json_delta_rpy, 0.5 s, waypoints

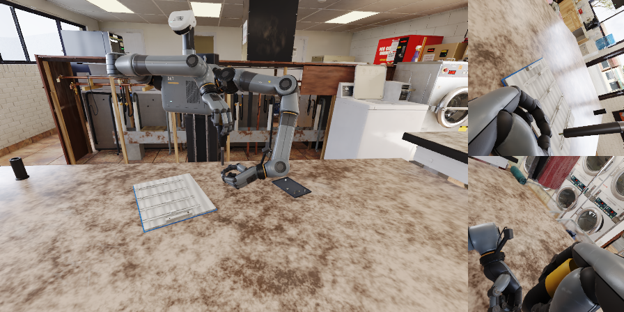R 410 290 1026, 1 4 -100, 69 73 4, 27, tips 17 27 123, 26 70 125, 6 70 124, -14 42 56. L 408 296 857, -33 -94 0, -84 29 46, 0, tips 18 -40 107, 24 -50 108, 6 -44 70, -13 -41 62. Base. Camera 1150 526 1245, -90 -23 -38, -26 97 2

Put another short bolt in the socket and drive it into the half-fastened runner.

{"right": {"position": {"x": 1.9, "y": -6.8, "z": 9.5}, "grip": 0.12, "thumb": {"thumb_x": 4.3, "thumb_y": 33.0, "thumb_z": -13.1}, "index": {"index_x": 0.0, "index_y": -16.1, "index_z": -4.9}, "middle": {"middle_x": -1.0, "middle_y": -16.8, "middle_z": -7.0}, "ring": {"ring_x": 0.1, "ring_y": 0.0, "ring_z": -0.1}}, "left": {"position": {"x": -2.4, "y": 44.7, "z": -6.6}, "rotation": {"roll": 15.4, "pitch": -15.2, "yaw": -15.9}, "grip": 0.01, "thumb": {"thumb_x": 0.0, "thumb_y": 6.0, "thumb_z": 1.0}, "index": {"index_x": 1.0, "index_y": -9.0, "index_z": 1.0}, "middle": {"middle_x": 0.0, "middle_y": 0.0, "middle_z": 4.0}, "ring": {"ring_x": 0.0, "ring_y": 1.0, "ring_z": 4.0}}}
